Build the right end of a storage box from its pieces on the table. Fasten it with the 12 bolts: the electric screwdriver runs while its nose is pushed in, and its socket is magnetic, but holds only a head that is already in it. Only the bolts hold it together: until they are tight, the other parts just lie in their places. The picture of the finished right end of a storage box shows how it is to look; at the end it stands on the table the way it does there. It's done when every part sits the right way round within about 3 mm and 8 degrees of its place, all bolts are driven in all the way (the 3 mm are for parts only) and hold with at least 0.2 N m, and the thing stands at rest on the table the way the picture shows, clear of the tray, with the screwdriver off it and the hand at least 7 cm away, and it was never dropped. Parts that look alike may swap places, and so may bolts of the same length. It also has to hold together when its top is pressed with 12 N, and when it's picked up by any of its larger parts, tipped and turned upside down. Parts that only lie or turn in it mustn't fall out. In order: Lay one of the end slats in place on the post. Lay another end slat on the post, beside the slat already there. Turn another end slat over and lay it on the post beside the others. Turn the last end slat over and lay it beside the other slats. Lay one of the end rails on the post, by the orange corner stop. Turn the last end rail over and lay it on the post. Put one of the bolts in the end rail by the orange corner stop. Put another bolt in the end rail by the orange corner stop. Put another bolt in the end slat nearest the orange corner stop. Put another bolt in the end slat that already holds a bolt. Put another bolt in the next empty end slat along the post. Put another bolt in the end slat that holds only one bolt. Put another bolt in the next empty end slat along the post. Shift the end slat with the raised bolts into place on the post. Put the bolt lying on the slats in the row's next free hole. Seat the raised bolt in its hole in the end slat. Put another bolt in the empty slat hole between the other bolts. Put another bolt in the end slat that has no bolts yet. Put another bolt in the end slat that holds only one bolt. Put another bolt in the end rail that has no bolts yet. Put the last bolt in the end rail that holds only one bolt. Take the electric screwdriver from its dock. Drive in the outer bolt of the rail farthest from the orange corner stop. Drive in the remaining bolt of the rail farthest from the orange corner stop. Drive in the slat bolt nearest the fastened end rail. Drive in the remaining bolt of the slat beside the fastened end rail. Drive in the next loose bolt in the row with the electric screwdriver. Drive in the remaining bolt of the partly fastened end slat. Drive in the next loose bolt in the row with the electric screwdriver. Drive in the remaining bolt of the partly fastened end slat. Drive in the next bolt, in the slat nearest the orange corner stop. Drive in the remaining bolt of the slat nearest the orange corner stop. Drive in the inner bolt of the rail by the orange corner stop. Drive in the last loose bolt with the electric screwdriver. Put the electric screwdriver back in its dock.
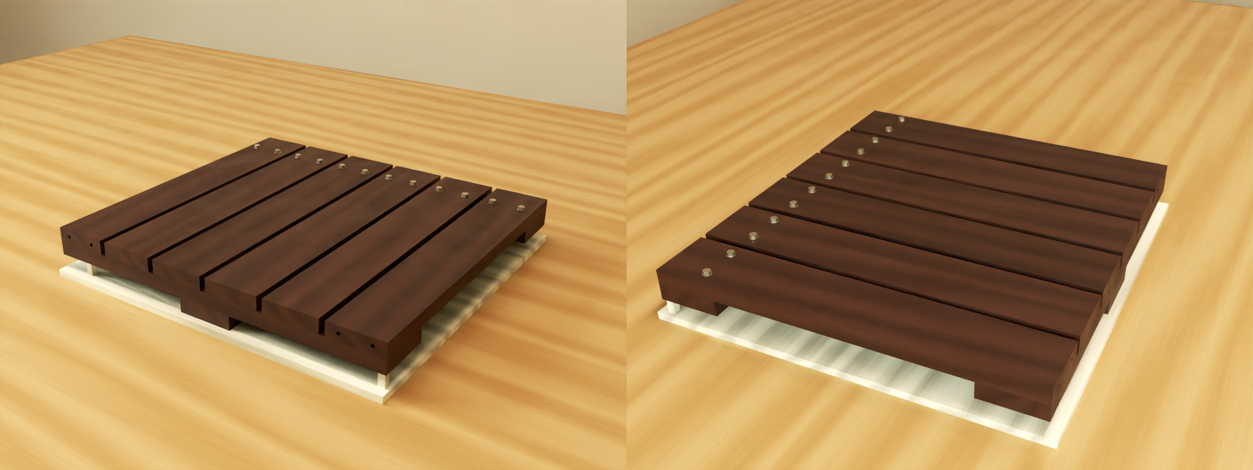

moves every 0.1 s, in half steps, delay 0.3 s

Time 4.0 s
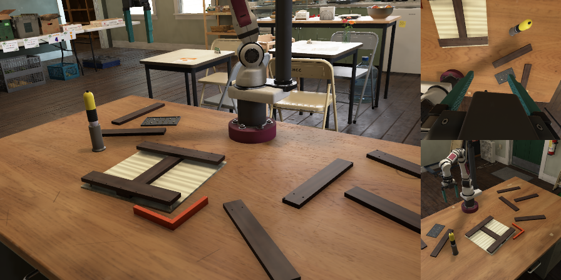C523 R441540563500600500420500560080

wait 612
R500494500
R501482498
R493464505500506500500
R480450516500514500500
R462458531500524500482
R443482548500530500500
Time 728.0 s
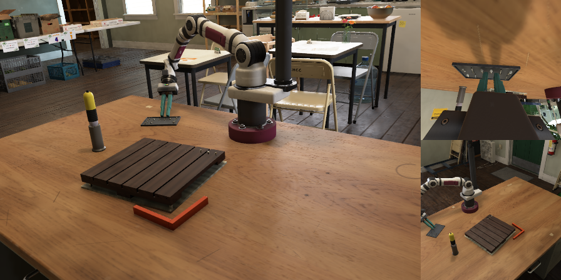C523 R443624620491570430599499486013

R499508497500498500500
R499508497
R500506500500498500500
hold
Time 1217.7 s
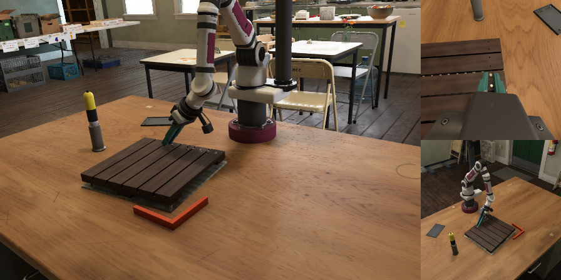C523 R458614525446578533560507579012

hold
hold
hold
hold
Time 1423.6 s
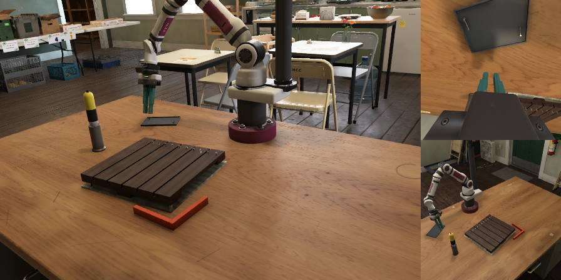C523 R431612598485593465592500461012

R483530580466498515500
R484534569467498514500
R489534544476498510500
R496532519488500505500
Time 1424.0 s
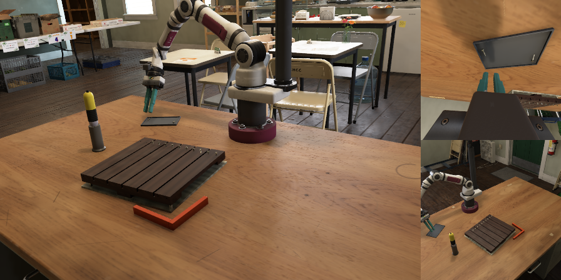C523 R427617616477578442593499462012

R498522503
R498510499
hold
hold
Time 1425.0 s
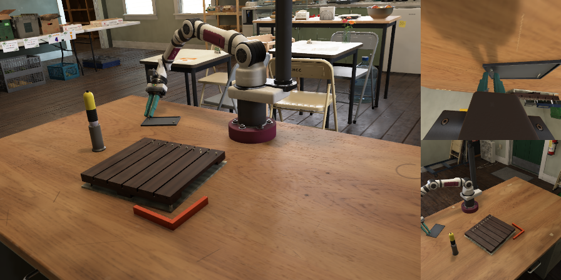C523 R426623622474571434593499463012

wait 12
R500502500
R502506501500498500500
R504508500
R507506499500498500500
R508502498
R508500498
R508500498
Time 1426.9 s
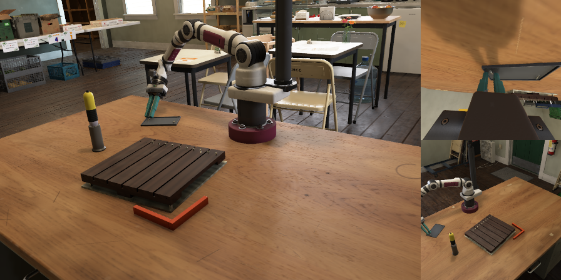C523 R426624622475571434593499464012

hold
R504500500
R503500499
hold
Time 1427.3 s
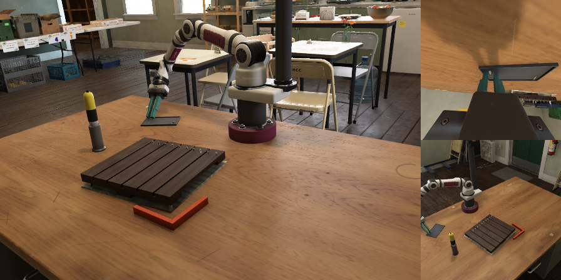C523 R428624621475571434593500464012

hold
hold
hold
hold
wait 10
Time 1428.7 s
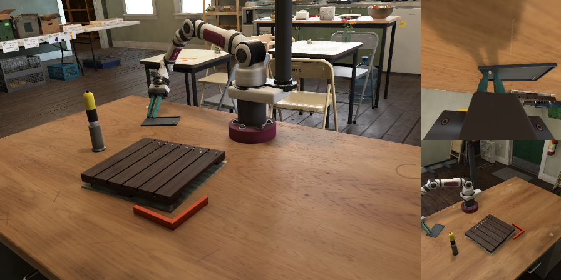C523 R428624621475571434593499464012

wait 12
R500500500500498500500
R499500502500492500500
R499500502500488500500
R497502501500488500500
R497506501500492500500
R497508501
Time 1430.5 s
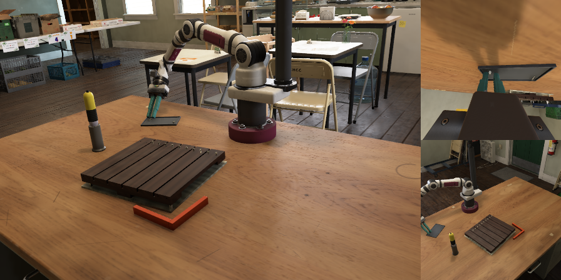C523 R428624621478571433595499469012

R500506500500498500500
R500502500
hold
R500502500500500500488
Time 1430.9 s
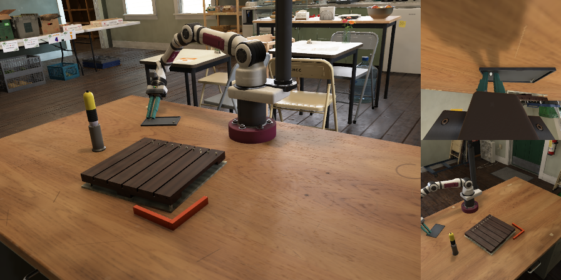C523 R428625621481571432596499472012

hold
hold
hold
hold
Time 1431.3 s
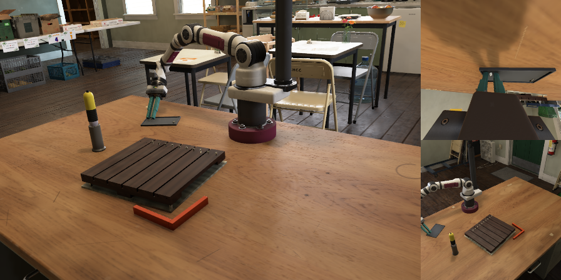C523 R428625622481570432596499473007

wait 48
R500496500
R500484500503500499500
R500472491508500498500
R503464474519500495500
R507462454528500491500
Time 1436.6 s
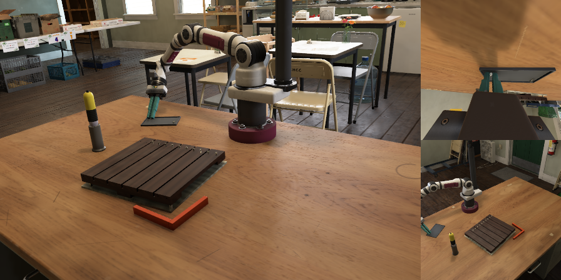C523 R428624622481571432596499473006

R509466434534500489500
R510470421535500487500
R513470416535498487500
R514470414535498487500
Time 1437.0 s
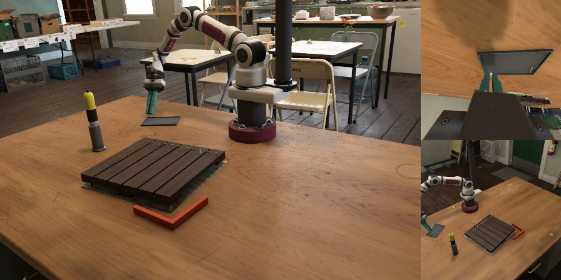C523 R429617613484583446596500472006

R513474416536500486500
R511478419535500487500
R512480422534500489500
R511482423534500489500
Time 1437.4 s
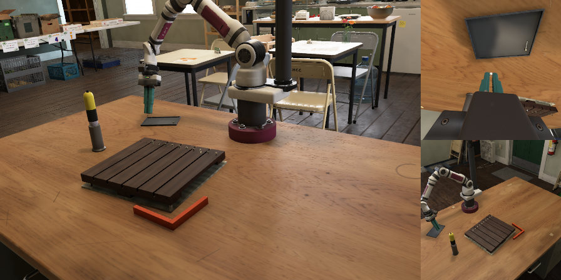C523 R431612596492595470596499472006

R511486423532500488500
R512488422532500488500
R512490417534500489500
R511494415535500487500
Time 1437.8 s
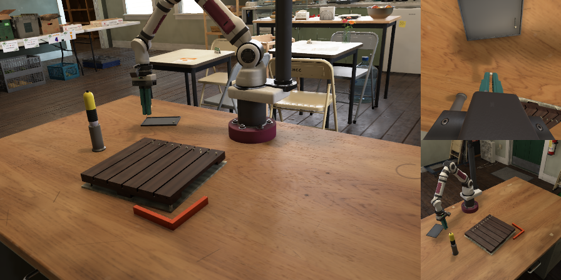C523 R434608580500600494596498471006

R510498412535500487500
R510498412535500487500
R512502413535500487500
R514504414535500487500
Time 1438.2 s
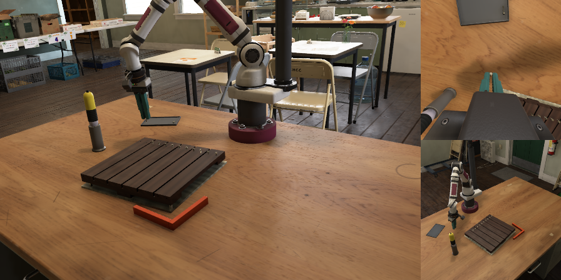C523 R436607563508598519596498471006

R514504414535500487500
R513506420534500489500
R511514431529500489500
R508520452523500492500
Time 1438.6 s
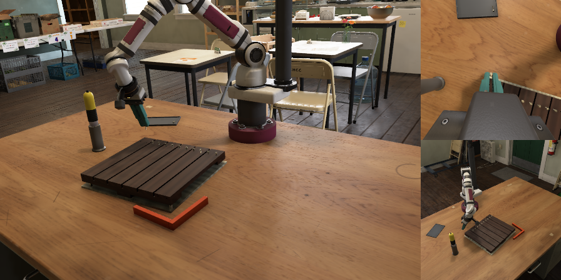C523 R439607545516588544596497471006

R504528477512500495500
R500526496504500497500
hold
R500504500
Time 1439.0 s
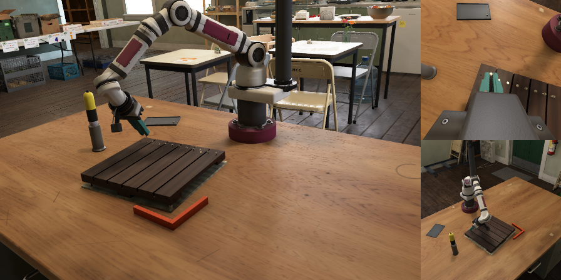C523 R440610535521578559596497471006

hold
hold
hold
hold
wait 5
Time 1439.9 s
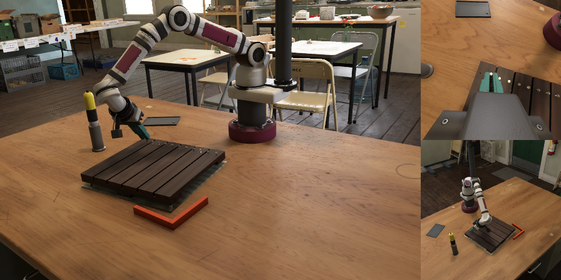C523 R440612535521578558595496471006

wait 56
R500502500
R498506499
R497506501
R497506501
hold
R497502501
R499500502
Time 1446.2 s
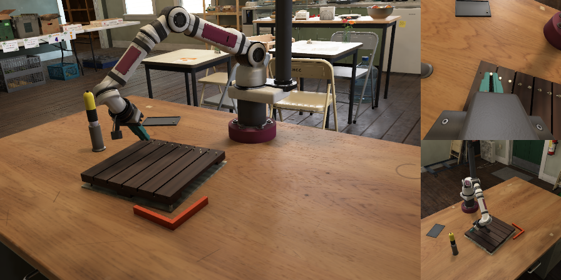C523 R440613535521578558595496471006

R501500503
hold
R502500501
R503502499
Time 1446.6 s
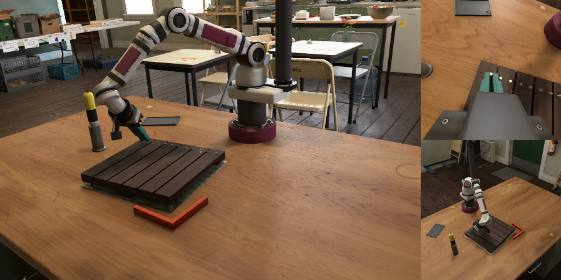C523 R440613535521579558595496470006

R501502498
R498502499
R499502502
hold
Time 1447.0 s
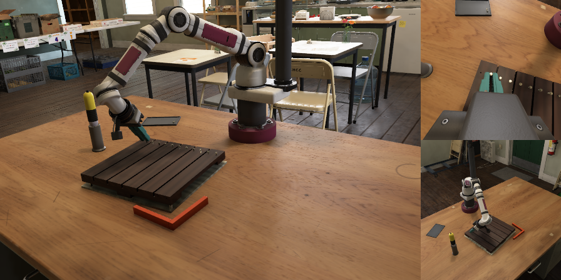C523 R440614535521578559596496471006

hold
hold
hold
hold
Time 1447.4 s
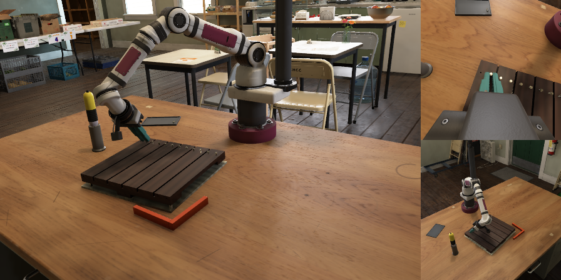C523 R440614535521578558595496471006

hold
hold
hold
R500504500
R500504500502500501515
R500504500502500501506
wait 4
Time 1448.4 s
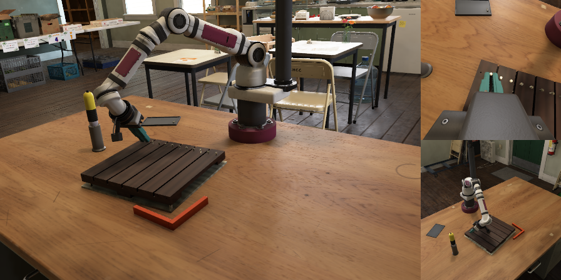C523 R440615535521578559595497471016

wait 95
R500494500498500499500
R500484500498496499500
R499478502495490502500
R498476503489478503500
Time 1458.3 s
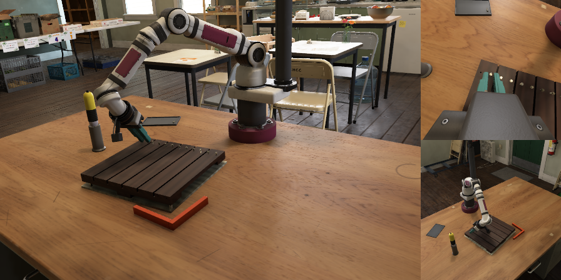C523 R440615535521578559595497471012

R497478510486468504500
R498484515485464503500
R500492521484464500500
R500496525484464500500
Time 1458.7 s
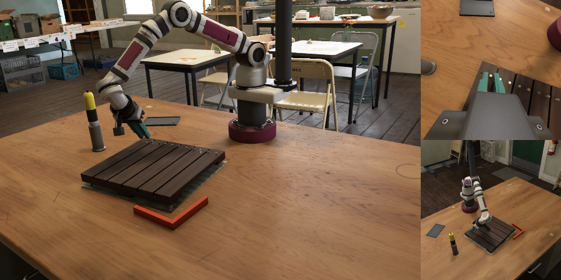C523 R440610535514582556598497481012

R501496526485464498500
R501496526483464497500
R503496527484464496500
R503496527484464496500
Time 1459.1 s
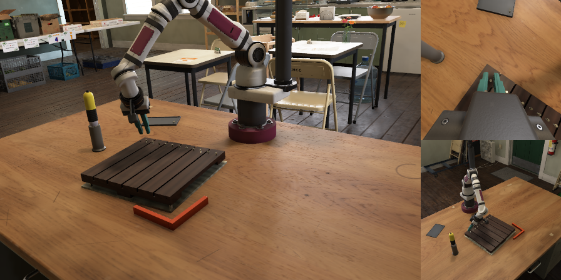C523 R439609540499588548600497508012

R505498528484464496500
R503498527485464494500
R505498528486466492500
R505498528486466492500
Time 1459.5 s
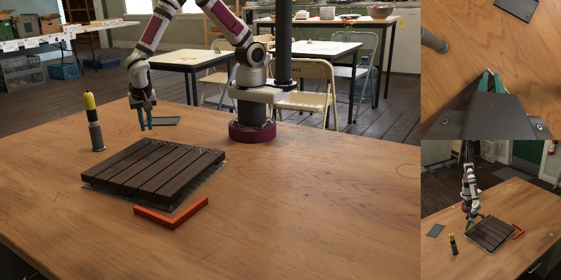C523 R440608545490593536594497534012

R507500529487464490500
R508500527488464489500
R508500527488464489500
R508502527488464489500
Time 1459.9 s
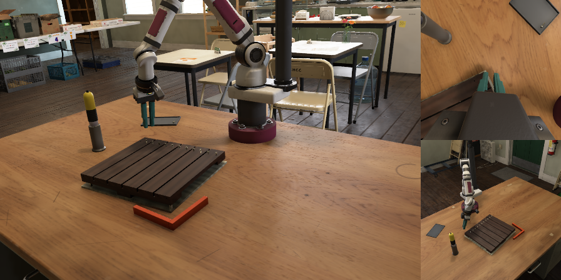C523 R441608551487597522583498556012

R508502527489464487500
R508502527491464488500
R509502528492464486500
R511502529493464484500
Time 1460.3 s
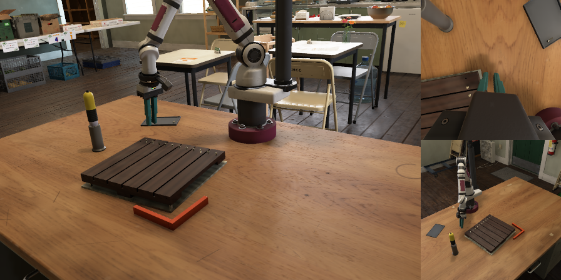C523 R442608557491599510565498576012

R510504531493464484500
R510504531494462485500
R510506531495462484500
R511506529495464484500
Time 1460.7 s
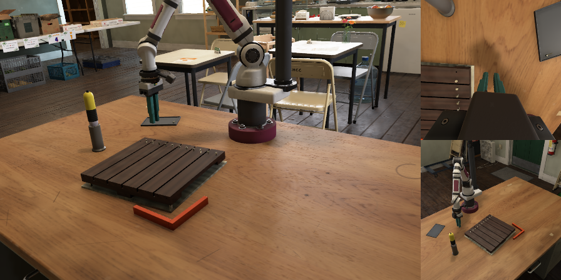C523 R444608562499600502544498590012

R510506531497464485500
R510504531500464484500
R511504534501464482500
R511506534501462482500
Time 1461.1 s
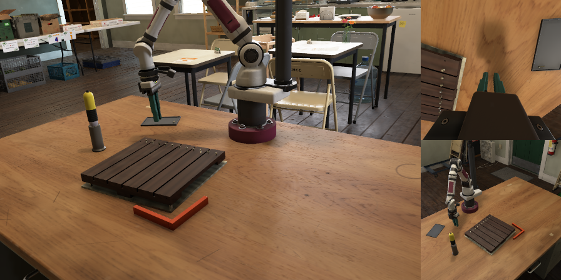C523 R447610568510599499519499598012

R510506535502462485500
R510506535503464483500
R511508534504464484500
R509510533504464484500
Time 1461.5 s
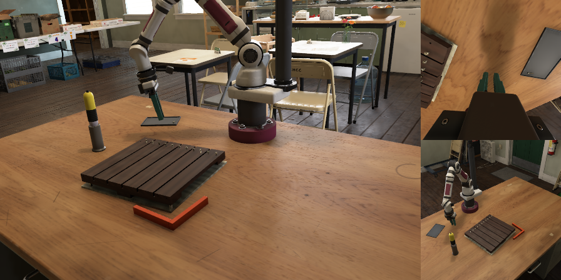C523 R449611575522598503492499600012

R509508533506464485500
R508506534509464484500
R508506534509464484500
R507508536509464484500
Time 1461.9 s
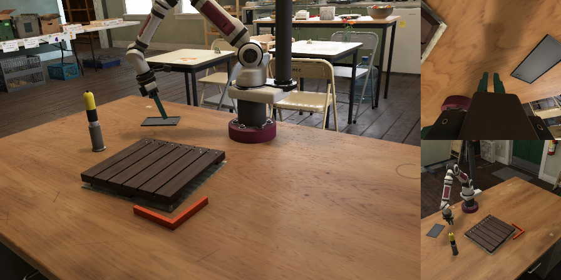C523 R451612582531594511467500594012

R507510536510464487500
R506512535511462488500
R506512535511462488500
R504510534513464489500
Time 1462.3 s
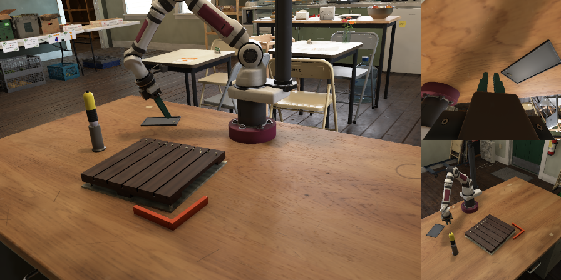C523 R453614590537590525444500583012

R504510534513464489500
R504510534515464490500
R504510534515464490500
R503510531514464492500
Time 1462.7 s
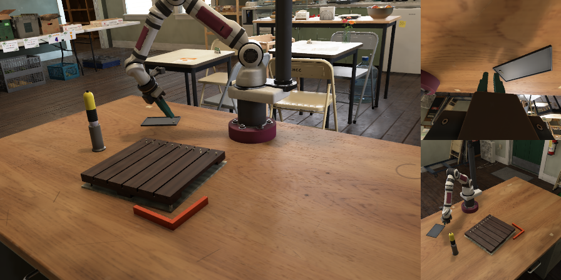C523 R454616597535584541424499565012

R500512530516464493500
R500514525517464494500
R498518520515468494500
R497522510508478498500
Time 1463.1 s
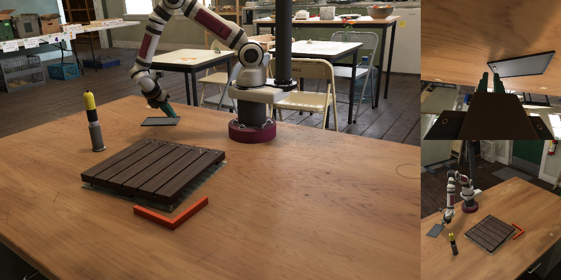C523 R455618604528577557410500544012

R496522503
R498512499502496501500
hold
hold
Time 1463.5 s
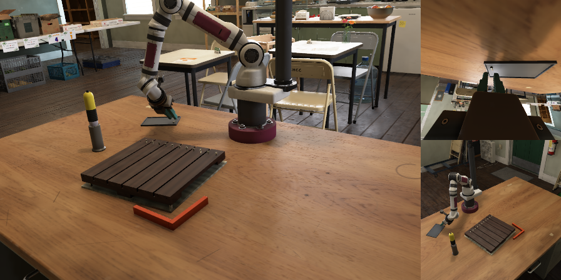C523 R454623607518571568403500526012

hold
hold
hold
hold
hold
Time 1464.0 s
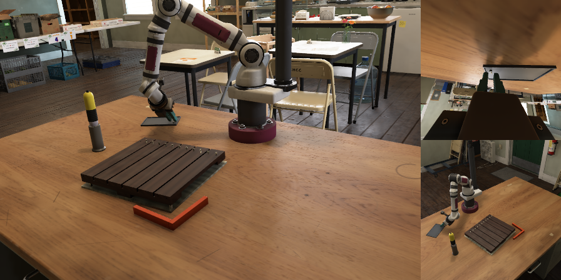C523 R454623607517571568403500525012

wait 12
R501504503
R498508503
R496506503
R492502502
R492500502
R494500503
hold
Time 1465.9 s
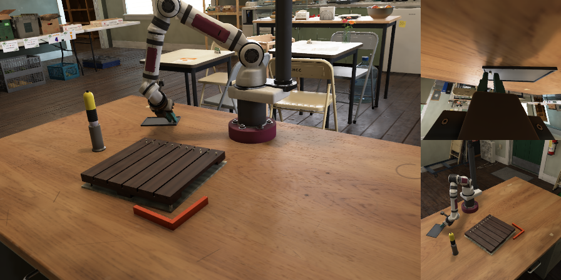C523 R454624607517571568403500525012

hold
hold
hold
hold
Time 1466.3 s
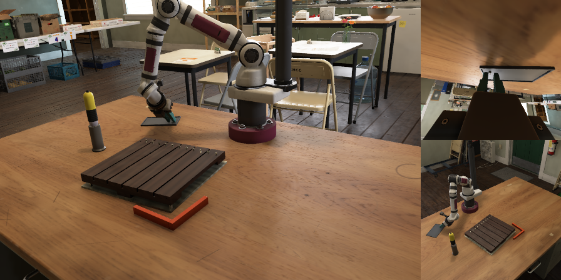C523 R452625608517571568403500525012

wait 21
R500504500
R501506498500498500500
R501506498500496500500
R501504498500496500500
R500504500
hold
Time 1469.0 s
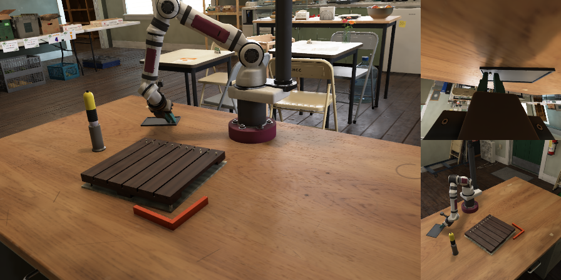C523 R453625608517571569403500524012

R500502500500500500488
hold
hold
hold
hold
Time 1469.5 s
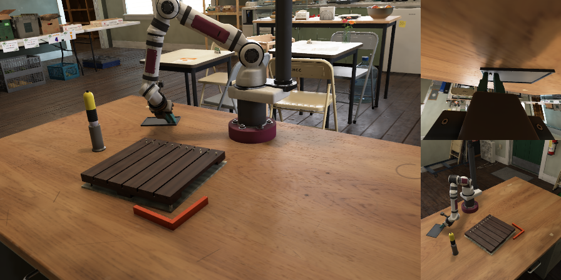C523 R453625608516570569403500523011

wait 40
R499496502
R500484500496500500500
R498472492487500502500
R495464476475500504500
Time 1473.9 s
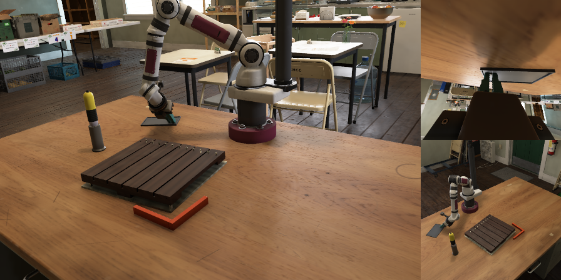C523 R453625608516571569403500523006

R491464458467502507500
R487468445461502508500
R485472437458502509500
R484474434458504509500
